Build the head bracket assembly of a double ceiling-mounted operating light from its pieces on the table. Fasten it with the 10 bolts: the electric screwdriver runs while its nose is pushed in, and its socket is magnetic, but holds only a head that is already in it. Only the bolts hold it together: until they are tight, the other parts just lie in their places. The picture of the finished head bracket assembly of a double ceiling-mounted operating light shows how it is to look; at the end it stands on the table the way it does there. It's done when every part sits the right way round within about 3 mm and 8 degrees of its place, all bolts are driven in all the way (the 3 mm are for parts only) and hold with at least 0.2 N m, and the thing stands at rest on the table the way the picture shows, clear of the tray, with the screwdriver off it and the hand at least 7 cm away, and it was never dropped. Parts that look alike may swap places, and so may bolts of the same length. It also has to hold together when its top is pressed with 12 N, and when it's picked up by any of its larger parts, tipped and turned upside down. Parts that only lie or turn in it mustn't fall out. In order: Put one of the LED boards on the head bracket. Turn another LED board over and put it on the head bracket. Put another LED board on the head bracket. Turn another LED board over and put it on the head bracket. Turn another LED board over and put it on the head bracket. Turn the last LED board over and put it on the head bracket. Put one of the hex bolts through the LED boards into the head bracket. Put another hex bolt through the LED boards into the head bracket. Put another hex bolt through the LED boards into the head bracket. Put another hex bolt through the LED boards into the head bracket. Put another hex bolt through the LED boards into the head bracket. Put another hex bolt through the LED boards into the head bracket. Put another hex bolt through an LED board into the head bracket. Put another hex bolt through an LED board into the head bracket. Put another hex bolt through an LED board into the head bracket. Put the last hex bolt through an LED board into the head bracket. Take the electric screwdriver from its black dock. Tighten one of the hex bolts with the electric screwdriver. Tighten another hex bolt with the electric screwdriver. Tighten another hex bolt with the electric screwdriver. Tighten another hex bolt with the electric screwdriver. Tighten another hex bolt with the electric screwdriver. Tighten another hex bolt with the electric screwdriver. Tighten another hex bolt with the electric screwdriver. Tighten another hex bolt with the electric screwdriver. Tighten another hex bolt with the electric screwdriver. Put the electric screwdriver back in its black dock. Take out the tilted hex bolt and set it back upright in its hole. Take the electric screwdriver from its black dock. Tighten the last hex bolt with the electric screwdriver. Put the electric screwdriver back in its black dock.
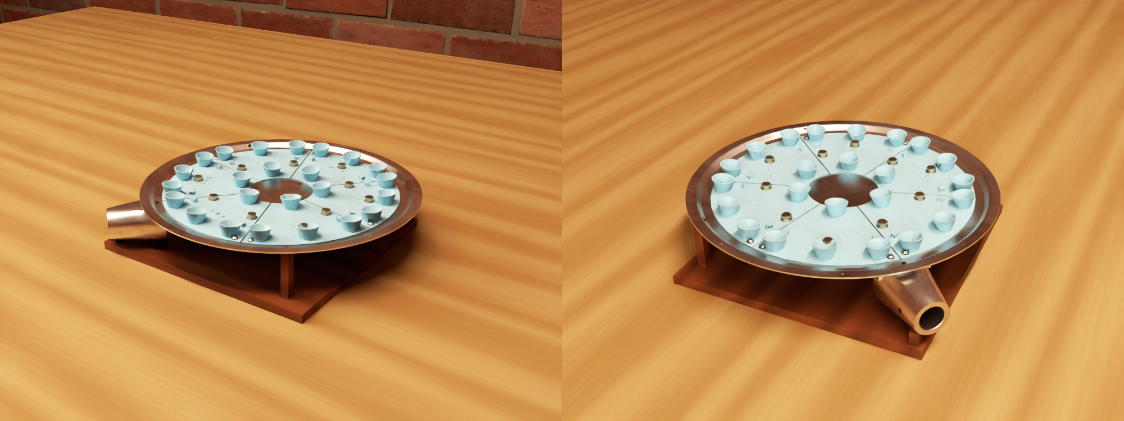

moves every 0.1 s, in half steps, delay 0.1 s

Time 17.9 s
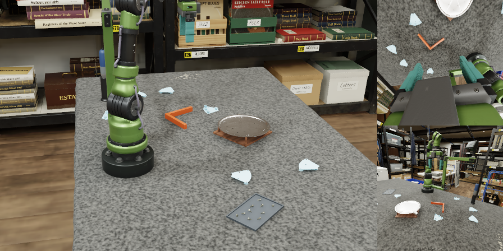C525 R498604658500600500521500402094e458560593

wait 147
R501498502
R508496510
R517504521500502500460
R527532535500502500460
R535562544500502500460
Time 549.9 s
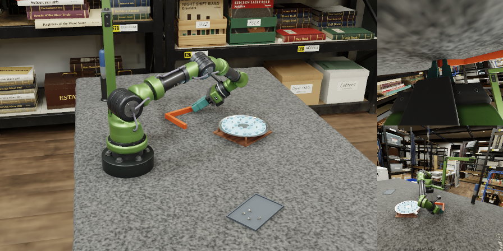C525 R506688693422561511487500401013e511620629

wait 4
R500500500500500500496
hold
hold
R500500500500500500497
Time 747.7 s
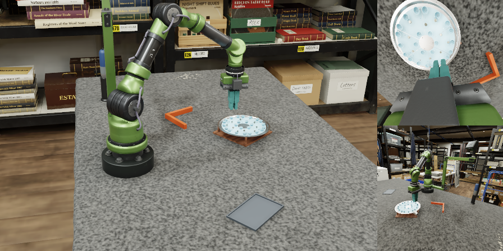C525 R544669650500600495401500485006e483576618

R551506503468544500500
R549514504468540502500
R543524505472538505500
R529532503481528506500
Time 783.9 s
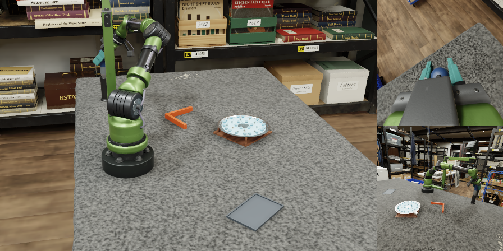C525 R404648726436576515522499597038e472599647

hold
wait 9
R500498500
R504494500
R506490500
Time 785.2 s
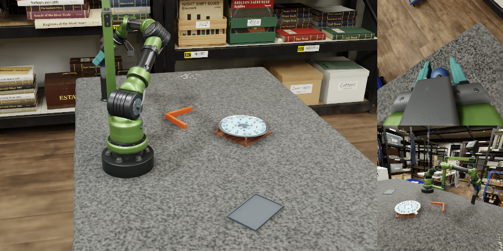C525 R404648726436576515522499597048e472599647

R508486499
R508484499
R508484499
R508486499
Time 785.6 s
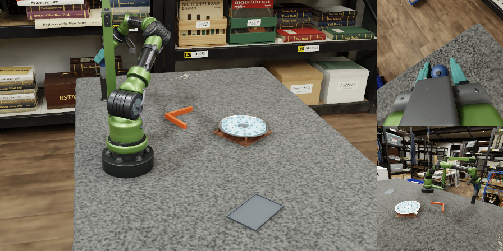C525 R405645726436576515522499597048e473598646

R506492500
hold
R500500500
hold
Re493492498
hold
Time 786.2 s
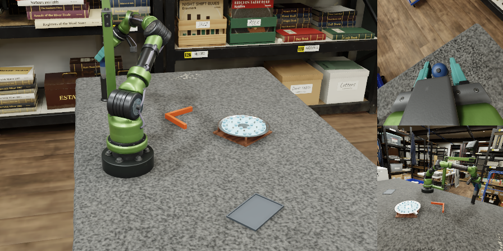C525 R406644726436576515522499597048e473597645

hold
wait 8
R500500500500500500460
R500500500500500500460
R500500500500500500460
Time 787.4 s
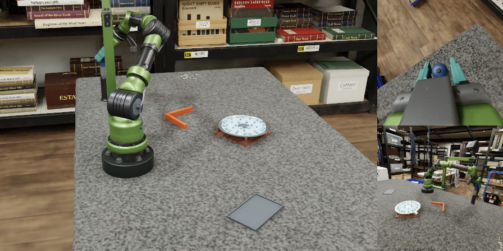C525 R406644726436576515522499597048e472596645

R500500500500500500460
R500500500500500500466
hold
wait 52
R498492501
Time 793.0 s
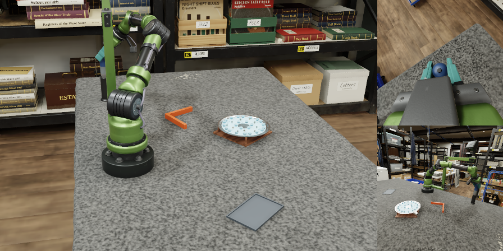C525 R406644726436576515522500597034e472596645

R494480500
R496464500
R501454497501500504500
R514450497502500510500
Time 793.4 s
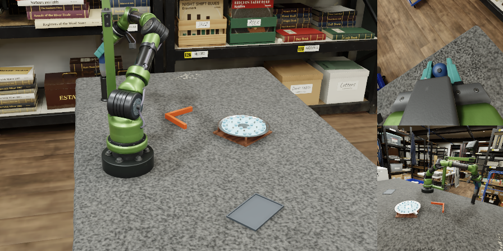C525 R406639726436576515522499597034e471595645

R523450493505500517500
R529454493506500521500
R534458493504500522500
R536462492504500522500
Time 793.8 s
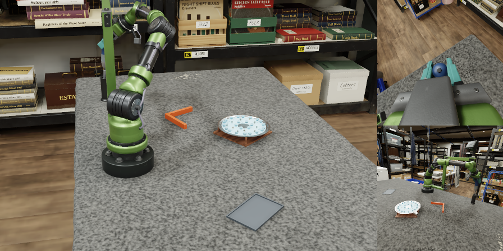C525 R411629724427566518523499597034e477593641

R538464492504500522500
R539466491504500522500
R541468490506500519500
R536472492504500516500
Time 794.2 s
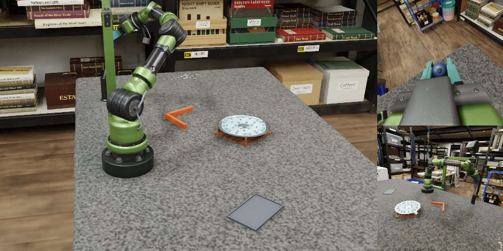C525 R419621722417553520523499597034e487594637

R526476496503500512500
R514484497501498508500
hold
hold
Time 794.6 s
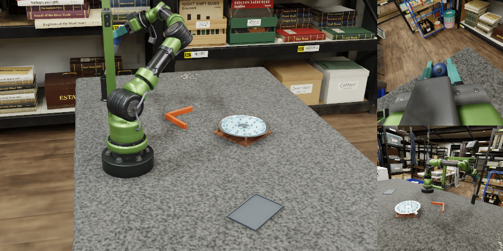C525 R424617721413546520522499597034e492596634

R500500500
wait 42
R502494499501502502500
R507482497500504500500
R520474490499506498500
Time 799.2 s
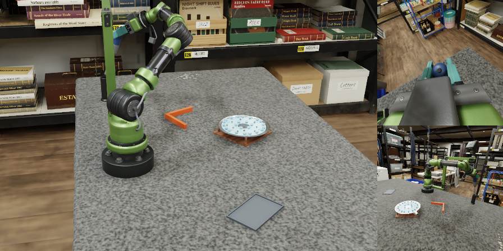C525 R424617721413546521523499597034e492596634

R546474475497514493500
R570482464496522489500
R584496456495526487500
R590510456495528487500
